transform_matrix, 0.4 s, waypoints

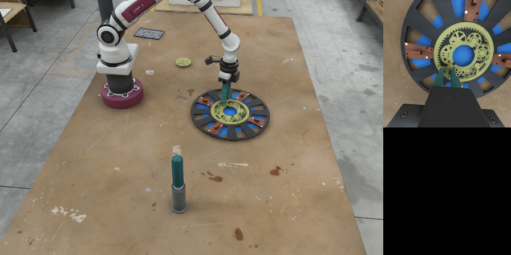R 424 -10 790, -1 -2 -100, -43 -90 2, 16. Camera 385 -996 1563, -7 72 -69, 100 10 0
matrix: 0.901 -0.434 -0.011 0.424 -0.434 -0.901 -0.020 -0.010 -0.001 0.023 -1.000 0.790; gripper: 0.016

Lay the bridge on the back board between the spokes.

matrix: 0.901 -0.434 -0.007 0.424 -0.434 -0.901 -0.014 -0.010 -0.001 0.015 -1.000 0.793; gripper: 0.017
